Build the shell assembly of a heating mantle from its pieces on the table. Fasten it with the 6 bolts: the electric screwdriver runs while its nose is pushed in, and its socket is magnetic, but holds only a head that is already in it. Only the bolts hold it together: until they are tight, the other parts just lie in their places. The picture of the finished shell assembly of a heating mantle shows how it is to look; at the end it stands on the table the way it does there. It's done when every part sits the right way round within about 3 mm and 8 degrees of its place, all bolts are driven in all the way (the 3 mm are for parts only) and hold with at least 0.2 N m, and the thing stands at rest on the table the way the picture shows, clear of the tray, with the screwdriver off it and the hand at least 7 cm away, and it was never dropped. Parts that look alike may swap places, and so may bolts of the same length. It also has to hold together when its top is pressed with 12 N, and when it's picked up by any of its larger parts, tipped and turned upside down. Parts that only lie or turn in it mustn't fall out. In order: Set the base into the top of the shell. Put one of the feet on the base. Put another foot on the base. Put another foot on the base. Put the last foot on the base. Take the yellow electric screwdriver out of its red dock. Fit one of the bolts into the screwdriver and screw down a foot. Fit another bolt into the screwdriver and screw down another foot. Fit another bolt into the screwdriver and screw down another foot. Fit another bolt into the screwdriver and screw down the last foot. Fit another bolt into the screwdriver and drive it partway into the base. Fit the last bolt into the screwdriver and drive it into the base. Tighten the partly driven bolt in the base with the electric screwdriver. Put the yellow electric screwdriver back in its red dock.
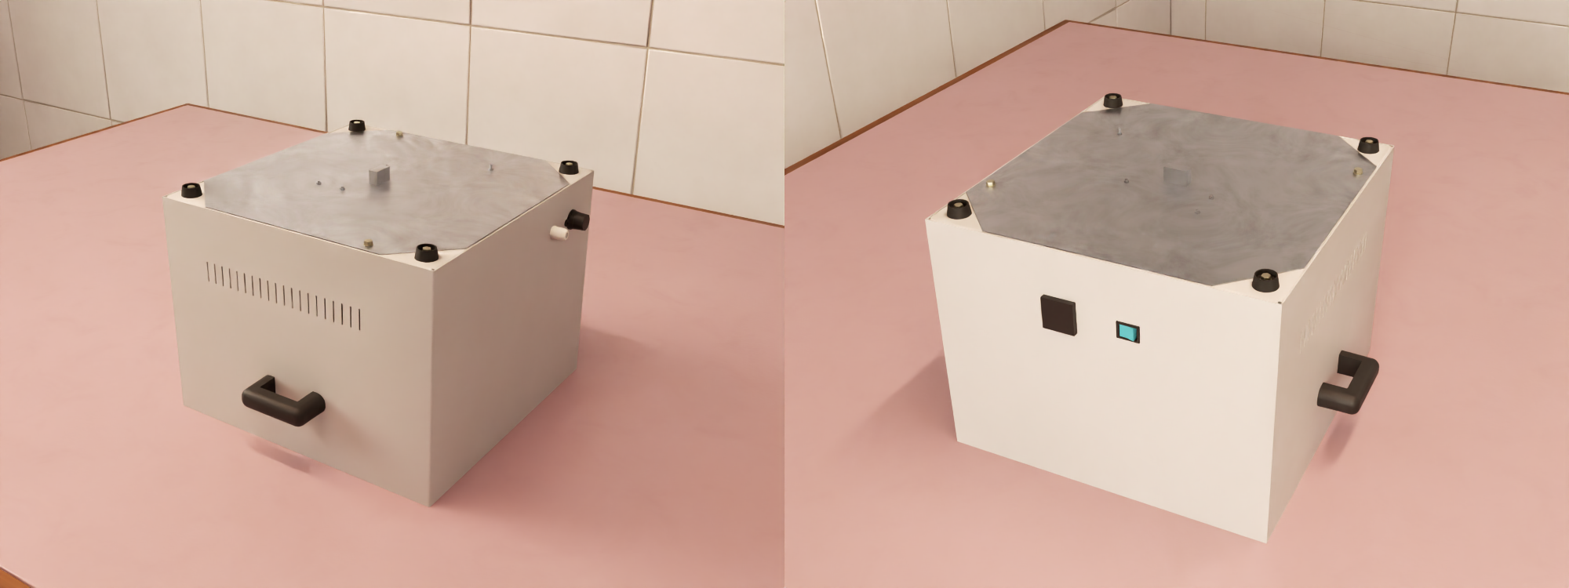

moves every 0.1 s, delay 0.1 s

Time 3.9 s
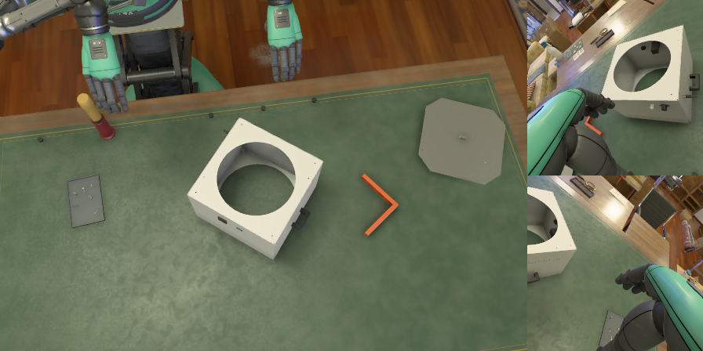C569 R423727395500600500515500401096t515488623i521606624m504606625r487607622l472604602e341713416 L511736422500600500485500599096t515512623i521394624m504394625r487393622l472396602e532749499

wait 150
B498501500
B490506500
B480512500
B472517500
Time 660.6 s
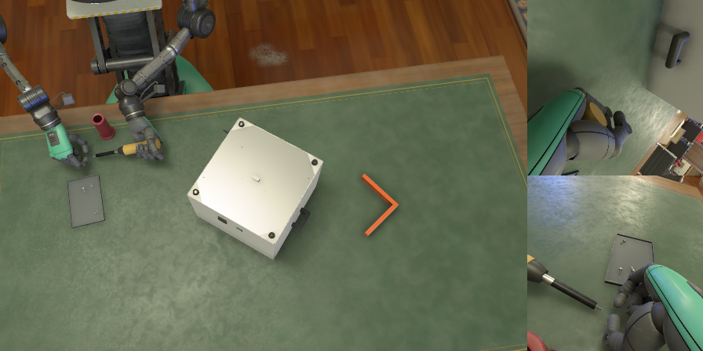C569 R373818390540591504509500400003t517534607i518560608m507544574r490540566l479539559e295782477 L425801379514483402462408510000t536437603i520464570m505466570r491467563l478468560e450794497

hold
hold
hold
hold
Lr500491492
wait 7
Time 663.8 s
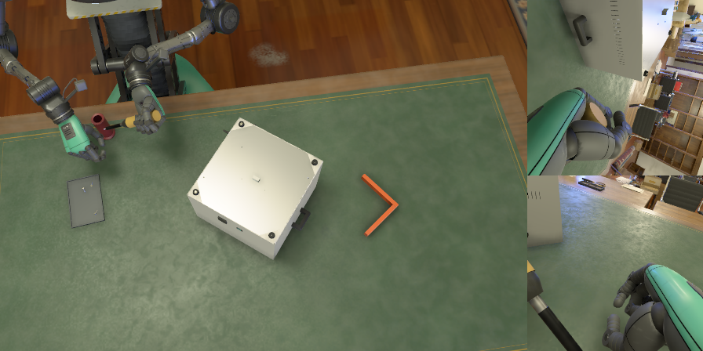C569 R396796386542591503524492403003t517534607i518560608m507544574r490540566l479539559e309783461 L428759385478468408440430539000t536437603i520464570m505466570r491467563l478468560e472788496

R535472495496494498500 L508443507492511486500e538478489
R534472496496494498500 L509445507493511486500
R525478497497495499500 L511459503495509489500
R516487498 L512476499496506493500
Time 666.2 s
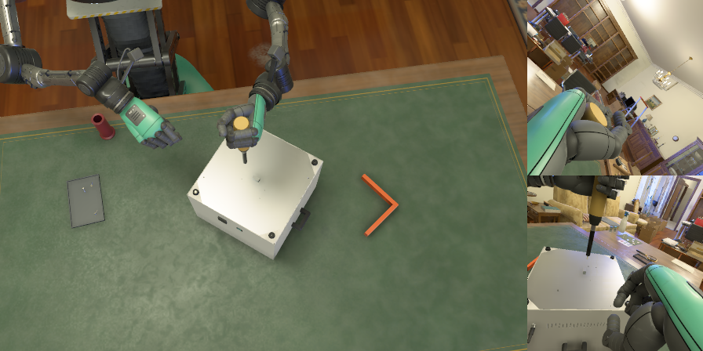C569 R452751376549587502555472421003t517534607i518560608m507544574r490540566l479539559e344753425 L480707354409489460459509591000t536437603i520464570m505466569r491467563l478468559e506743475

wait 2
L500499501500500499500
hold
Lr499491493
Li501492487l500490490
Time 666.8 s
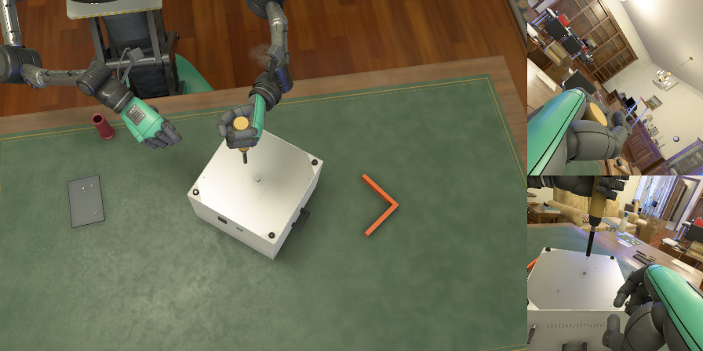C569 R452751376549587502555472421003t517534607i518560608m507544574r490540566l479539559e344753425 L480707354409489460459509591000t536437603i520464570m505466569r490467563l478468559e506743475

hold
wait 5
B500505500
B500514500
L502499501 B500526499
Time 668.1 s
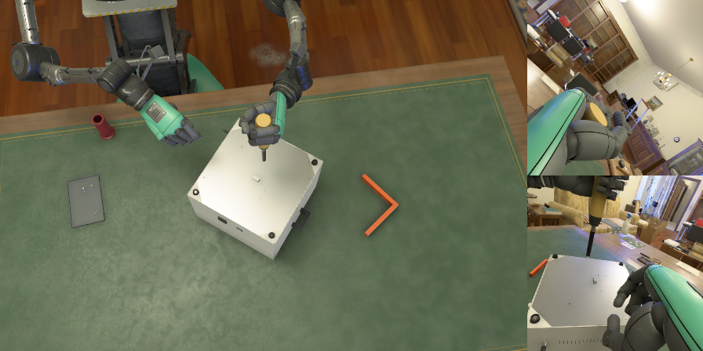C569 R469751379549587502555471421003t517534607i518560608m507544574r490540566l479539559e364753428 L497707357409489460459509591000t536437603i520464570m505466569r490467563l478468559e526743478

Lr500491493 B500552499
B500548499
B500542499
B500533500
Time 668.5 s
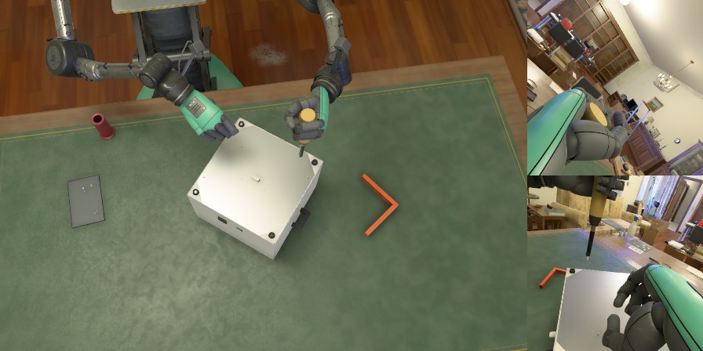C569 R490751382549587502554472421003t517534607i518560608m507544574r490540566l479539559e384753432 L518707360409488460459509591000t536437603i520464570m505466569r491467563l478468559e545743481

B500522500
hold
hold
hold
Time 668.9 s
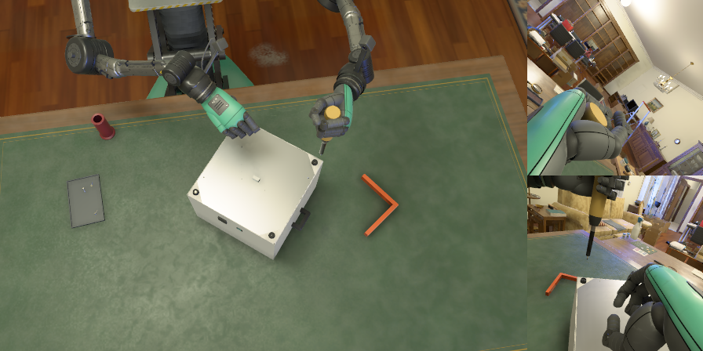C569 R498752383548588502554472421003t517534607i518560608m507544574r490540566l479539559e389753432 L526707361409488460459509591000t536437603i520464570m505466569r491467563l478468559e551743482

hold
hold
hold
Ll499491490
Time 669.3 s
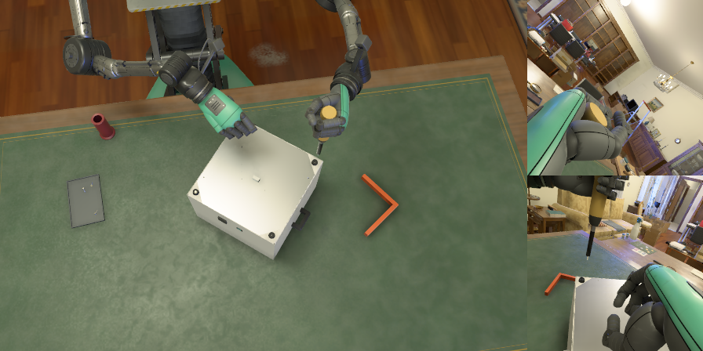C569 R497751383549587502554472421003t517534607i518560608m507544574r490540566l479539559e389753432 L525707361409489460459509591000t536437603i520464570m505466569r491467563l478468559e551743482

hold
hold
hold
hold
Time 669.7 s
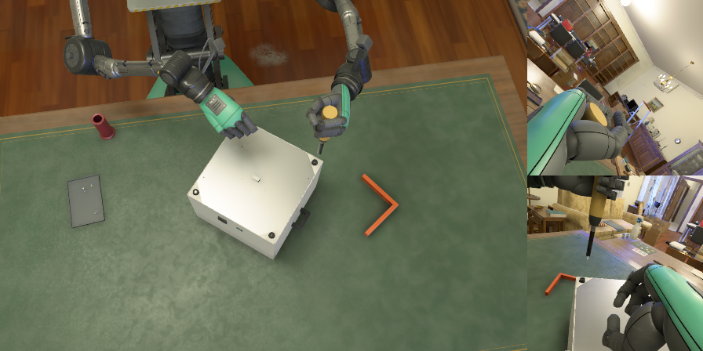C569 R496751383549587502554472421003t517534607i518560608m507544574r490540566l479539559e389753432 L524707361409489460459509591000t536437603i520464570m505466569r491467563l478468559e551743482

hold
hold
L499500501r500491492l500490490
L499506501
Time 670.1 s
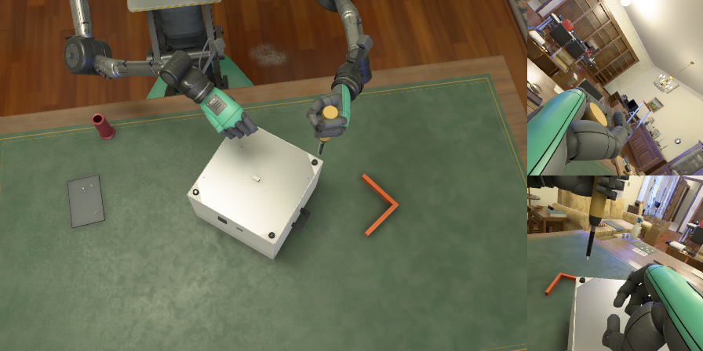C569 R497751383549587502554472421003t517534607i518560608m507544574r490540566l479539559e389753432 L524707361409489460459509591000t536437603i520464570m505466569r491467563l478468559e551743482

R499499501 L499514502
L499523502
R498500501 L499527502
L498522501
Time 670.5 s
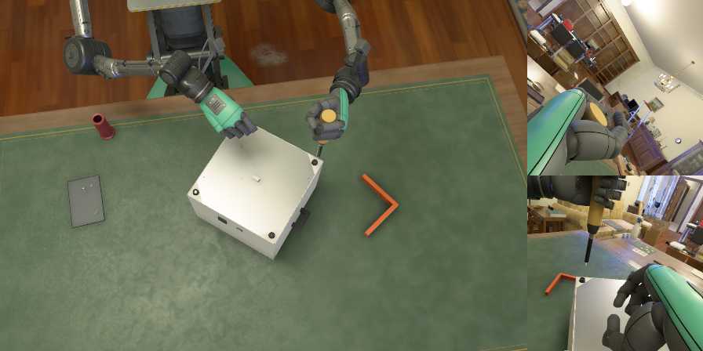C569 R496751383549587502554472421003t517534607i518560608m507544574r490540566l479539559e389753432 L524715361409489460459509591000t536437603i520464570m505466569r491467562l478468559e550748484

R498499501 L498512501m501489492r500491493
hold
hold
hold
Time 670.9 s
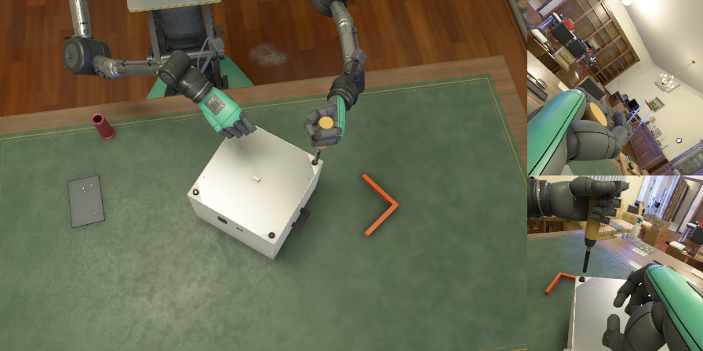C569 R496751383549587502554472421003t517534607i518560608m507544574r490540566l479539559e388753432 L524719361409489460459509591000t536437603i520464570m506465570r491467563l478468559e549750484

R500500501 Lm500490491
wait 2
L500499501m499490491
hold
Li501491487
hold
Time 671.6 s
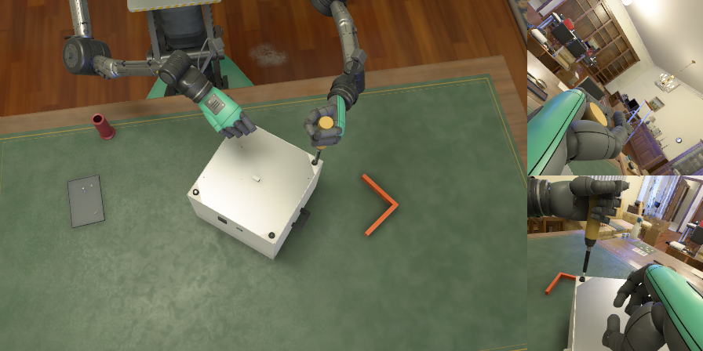C569 R496751384549587502554472421003t517534607i518560608m507544574r490540566l479539559e388753432 L524719361409489460459509591000t536437603i520464570m505466569r491467563l478468559e549750484

hold
hold
hold
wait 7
Ll499491490
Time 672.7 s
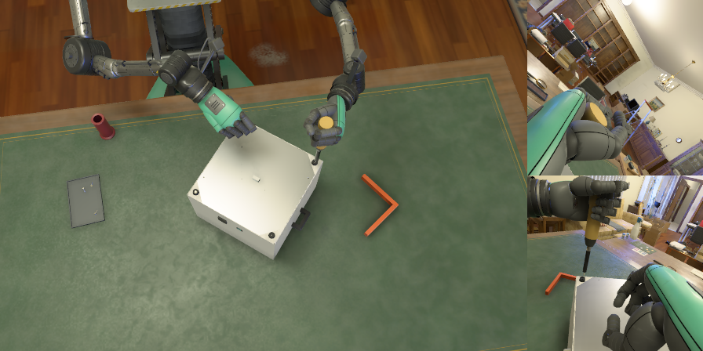C569 R496751384549587502554472421003t517534607i518560608m507544574r490540566l479539559e388753432 L524719361409489460459509591000t536437603i520464570m505466569r491467563l478468559e549750484

hold
hold
Lm500489492
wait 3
L499499501
L499500503i501492487
L498501504
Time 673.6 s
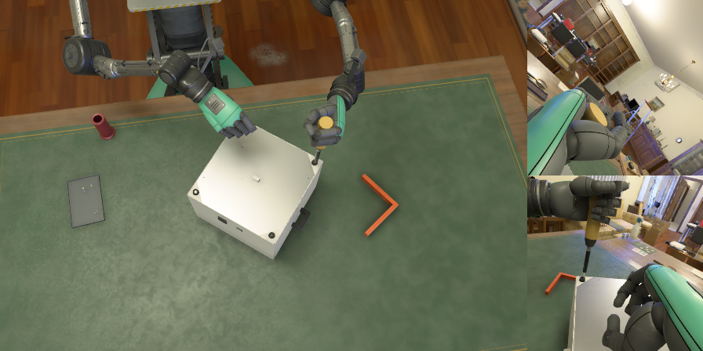C569 R496751384549587502554472421003t517534607i518560608m507544574r490540566l479539559e388753432 L524720362409489460459509591000t536437603i520464570m505465570r491467563l478468559e549750484

L499502503m501490491
L499503502l500490490
L500504501
L499504501m500490491
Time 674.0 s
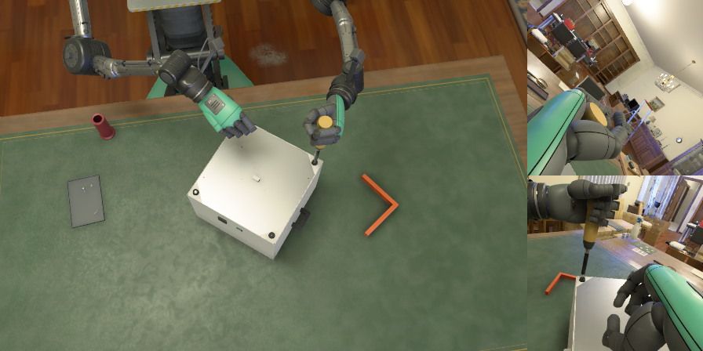C569 R496751384549587502554472421003t517534607i518560608m507544574r490540566l479539559e388753432 L524721363409489460459509591000t536437603i520464570m506466569r491467563l478468559e549751485

L499503500
hold
L500500501
L500500501
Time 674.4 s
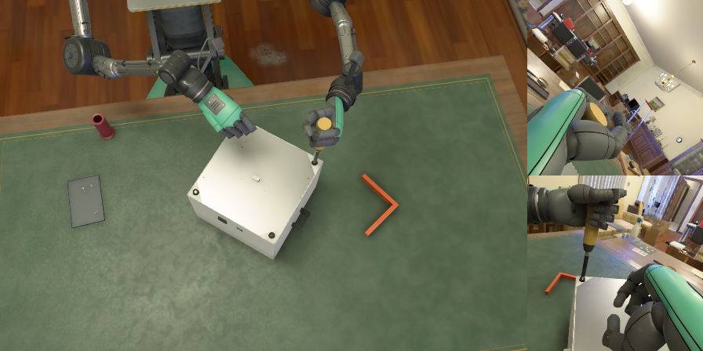C569 R496751384549587502554472421003t517534607i518560608m507544574r490540566l479539559e388753432 L523723362409489460459509591000t536437603i520464570m506466569r491467563l478468559e549752485

L500501501
hold
L500500500m499490491r499491493
L500500500
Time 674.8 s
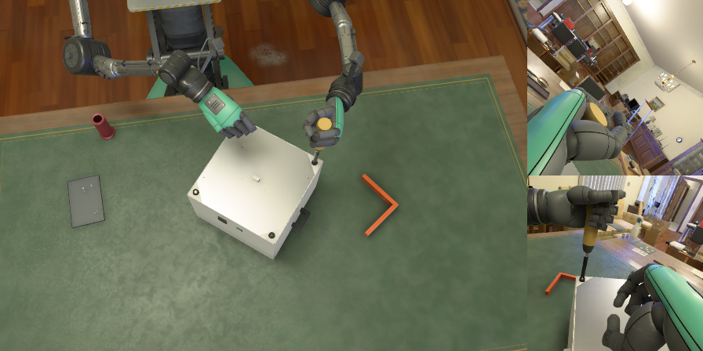C569 R496751384549587502554472421003t517534607i518560608m507544574r490540566l479539559e388753432 L524723362409489460459509591000t536437603i520464570m506466569r491467563l478468559e549752485

L500501500
L500502500
hold
L499501500l500491489
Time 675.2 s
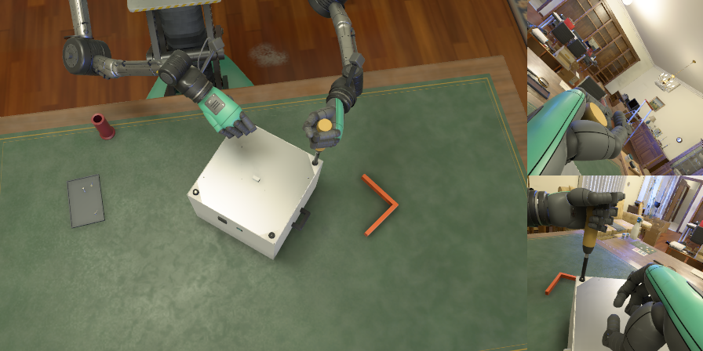C569 R496751384549587502554472421003t517534607i518560608m507544574r490540566l479539559e388753432 L524724362409489460459509591000t536437603i520464570m505466569r490467563l478468559e548753485

L499501501
Lr500491493
L500499500
L500499500m500490491
hold
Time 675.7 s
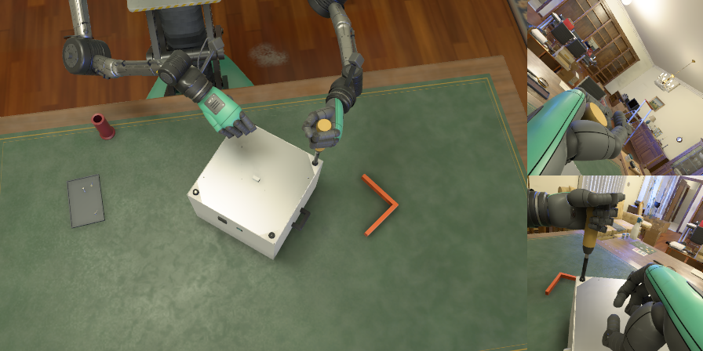C569 R496751384549587502554472421003t517534607i518560608m507544574r490540566l479539559e388753433 L524724362409489460459509591000t536437603i520464570m505466569r490467563l478468559e548753485

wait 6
Ll499491490
hold
L499500501
L499501501m501490491
L499502500r501491492
L499503500i502492487l500491490
hold
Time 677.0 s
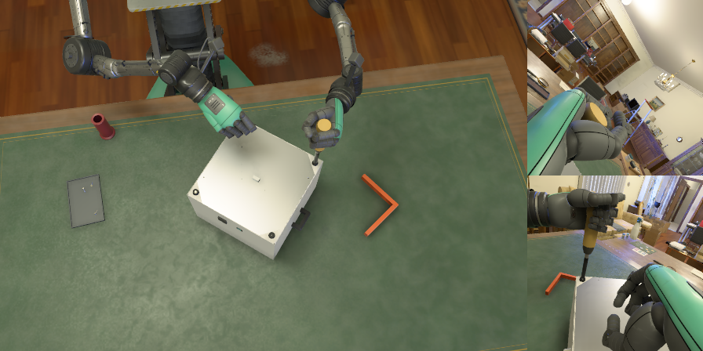C569 R496751384549587502554471421003t517534607i518560608m507544574r490540566l479539559e388753432 L523724362409489460459510591000t536437603i520464570m506466569r491467563l478468559e548753485

L500502500501500500500
hold
Li501492487m499489492
L500502500r499491493
L500503500
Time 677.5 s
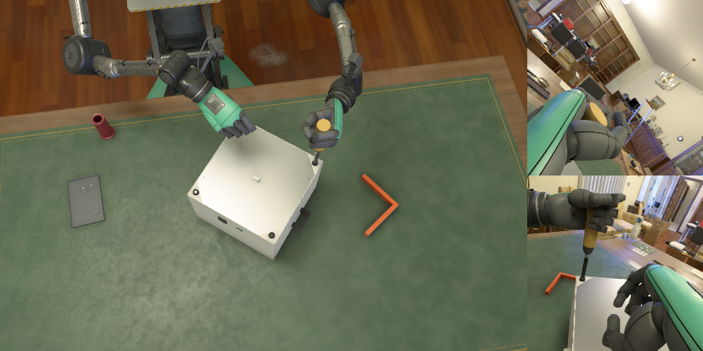C569 R496751384549587502554471421003t517534607i518560608m507544574r490540566l479539559e388753433 L523724362409490460459510591000t536437603i520464570m506465569r491467562l478468559e548753485

L500504500
L500505500m500490491
L500506500l500491489
hold
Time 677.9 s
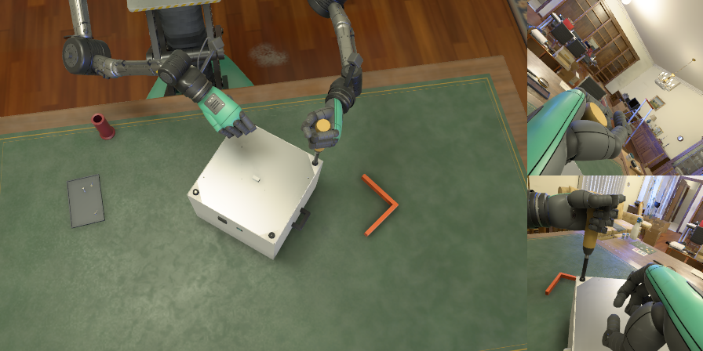C569 R496751384549587502554471421003t517534607i518560608m507544574r490540566l479539559e388753432 L523725362409490460459510591000t536437603i520464570m505465570r491467563l478468559e548753485

hold
hold
hold
hold
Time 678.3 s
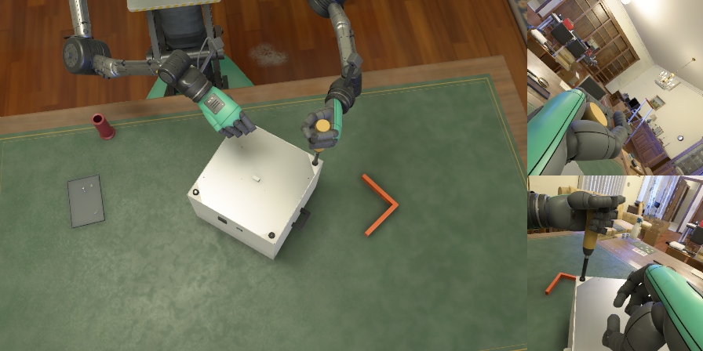C569 R496751384549587502554471421003t517534607i518560608m507544574r490540566l479539559e388753433 L523725362409490460460510591000t536437603i520464570m506466569r491467563l478468559e548753485

hold
hold
hold
hold
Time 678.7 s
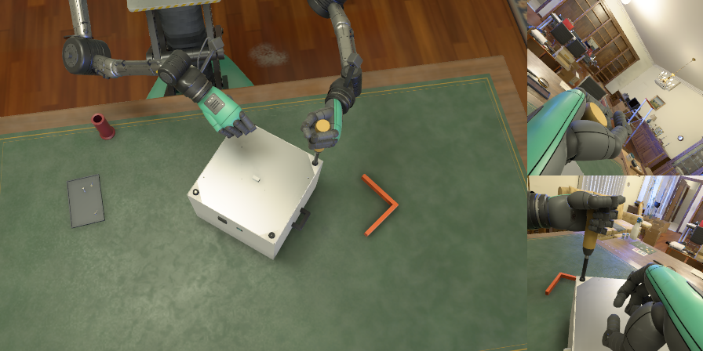C569 R496751384549587502554471421003t517534607i518560608m507544574r490540566l479539559e388753432 L523725362409490460459510591000t536437603i520464570m506466569r491467563l478468559e548753485

Li501492487
hold
Lr499492492
hold
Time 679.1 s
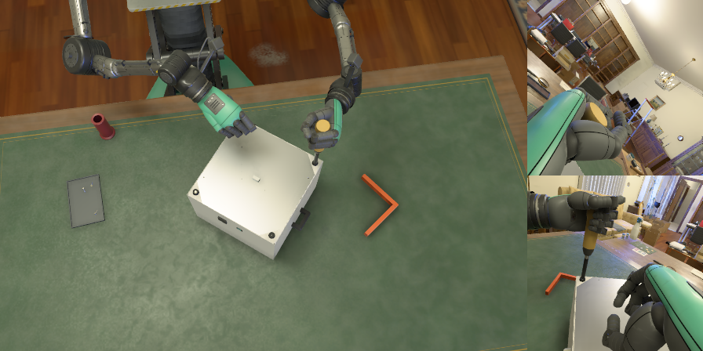C569 R496751384549587502554471421003t517534607i518560608m507544574r490540566l479539559e388753432 L523725362409490460459510591000t536437603i520464570m506466569r491467563l478468559e548753485

hold
L500504500
hold
hold
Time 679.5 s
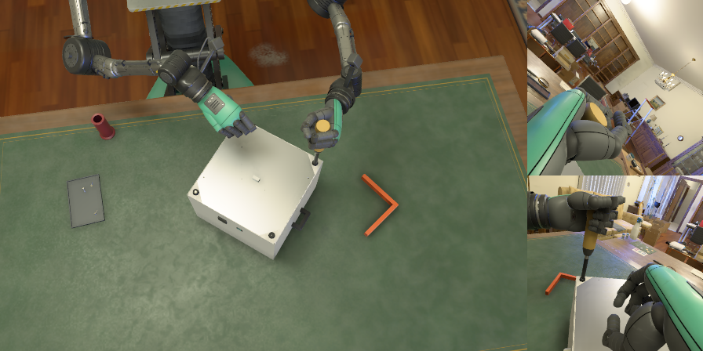C569 R496751384549587502554471421003t517534607i518560608m507544574r490540566l479539559e388753432 L523725362409490460459510591000t536437603i520464570m506466569r490467562l478468559e548753485

hold
L501504499
Lr500491493
L500504500
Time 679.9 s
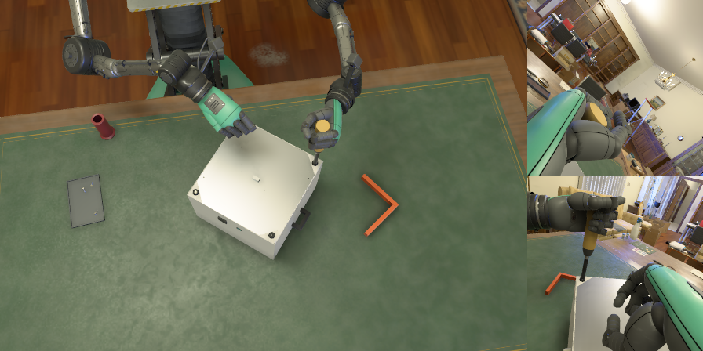C569 R496751384549587502554471421003t517534607i518560608m507544574r490540566l479539559e388753432 L523726362409490460460510591000t536437603i520464570m506466569r490467562l478468559e548753485

L500504500
hold
hold
L501504500
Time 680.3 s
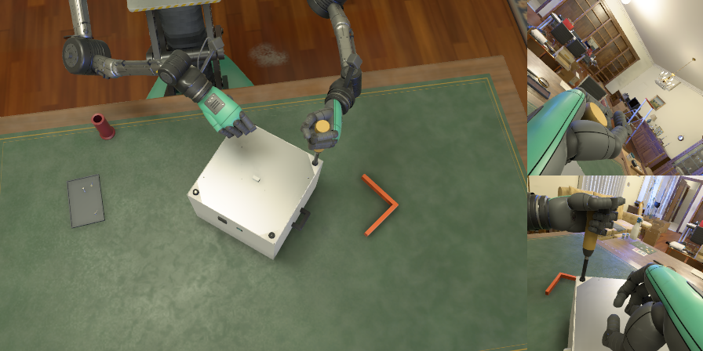C569 R496751384549587502554471421003t517534607i518560608m507544574r490540566l479539559e388753432 L523726362409490460460510591000t536437603i520464570m506466569r491467563l478468559e548753485

hold
hold
hold
L500504499
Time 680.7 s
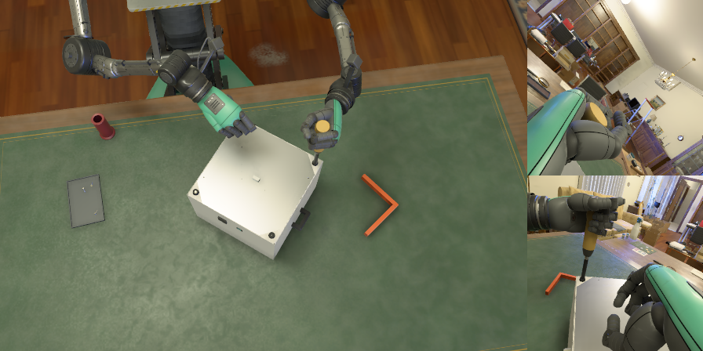C569 R496751384549587502554471421003t517534607i518560608m507544574r490540566l479539559e388753432 L523726362409490460460510591000t536437603i520464570m506466569r491467563l478468559e548754485

hold
L500504500
hold
L501504500
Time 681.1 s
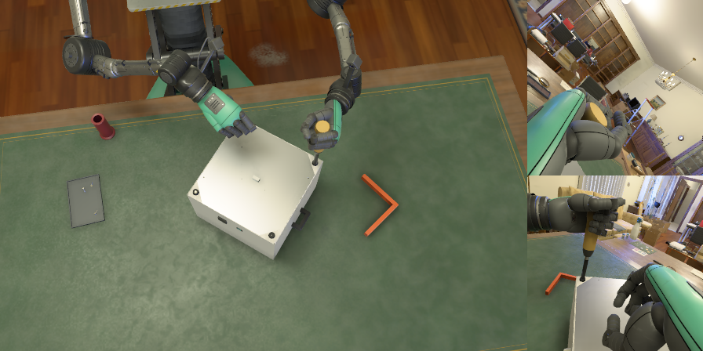C569 R496751384549587502554471421003t517534607i518560608m507544574r490540566l479539559e388753432 L523726362409490460459510591000t536437603i520464570m506466569r491467563l478468559e548754485

hold
hold
hold
hold
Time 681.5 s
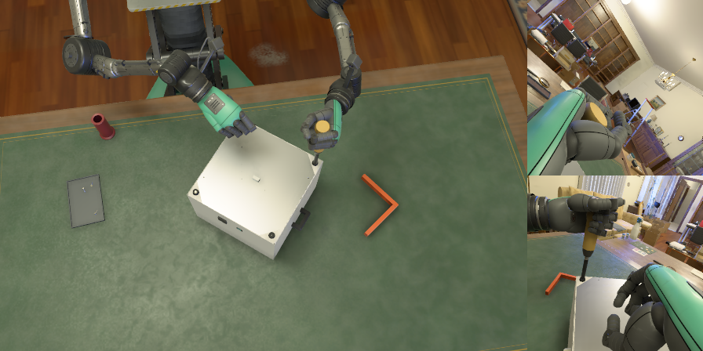C569 R496751384549587502554471421003t517534607i518560608m507544574r490540566l479539559e388753432 L523726362409490460459511591000t536437603i520464570m506465570r491467563l478468559e548754485

hold
hold
hold
Lm499490491
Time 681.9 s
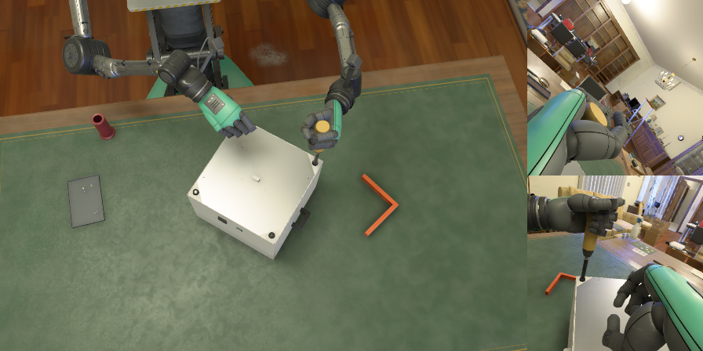C569 R496751384549587502554471421003t517534607i518560608m507544574r490540566l479539559e388753432 L523726362409490460459510591000t536437603i520464570m506465570r491467563l478468559e548754485

L501503500
L501501500
L502499500
L503498501
